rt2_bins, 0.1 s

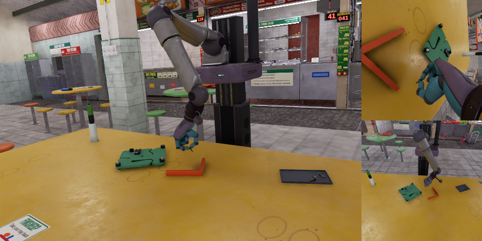R 406 68 53, -45 4 -89, 52 -80 -30, 0, tips 18 35 106, 19 55 108, 7 44 70, -10 41 62, -21 39 56. Base. Camera 1289 724 421, -77 -60 -22, -60 80 -8

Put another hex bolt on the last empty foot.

0 129 118 128 130 124 114 255 128 128 128 128 128 128 128 128 128 128 128 128 128 128 128 128 128 128
